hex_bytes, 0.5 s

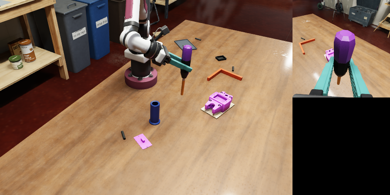R 155 506 858, 86 50 12, 14 0 -99, 32. Camera 1528, 0 61 79, 100 0 0

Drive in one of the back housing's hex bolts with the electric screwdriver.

9F67AAD429D78066F9FEB
